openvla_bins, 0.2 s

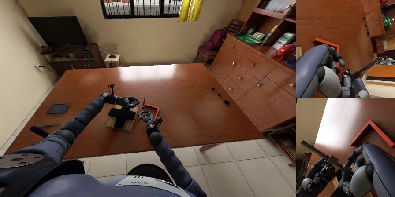R -52 93 672, -79 -43 43, 55 -20 81, 2, tips 18 35 105, 18 60 107, 6 45 63, -10 43 56, -22 42 51. L -71 45 672, 83 43 -36, -49 23 -84, 16, tips 17 -25 106, 17 -68 107, 6 -44 74, -10 -40 66, -21 -39 59. Base. Head 9 50. Camera 699, 0 -64 -77

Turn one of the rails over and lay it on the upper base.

128 128 128 128 128 128 0 128 128 128 128 128 128 128 128 128 128 128 128 128 128 128 123 125 131 128 128 128 42 128 128 128 128 128 128 128 128 128 128 128 128 128 128 128 128 128 128 128 128
